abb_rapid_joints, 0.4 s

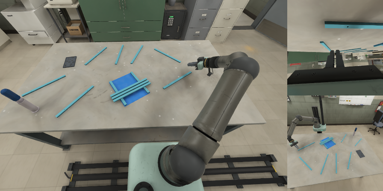R joints 39 59 11 68 57 58 66, 718 -234 81, 59 58 -56, -71 71 0, 5. Torso joints 430. Base. Camera 5 149 671, 57 -1 -82, -2 -100 0
MoveAbsJ [39.4,58.8,10.7,67.8,57.3,57.8,66.0], vmax, fine, tool0;
g_MoveTo 4.8;
Set_torso [430.3];
Set_base [0.0,0.0,0.0];

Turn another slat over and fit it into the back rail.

MoveAbsJ [39.9,61.0,11.3,69.1,58.2,55.9,62.7], vmax, fine, tool0;
g_MoveTo 7.4;
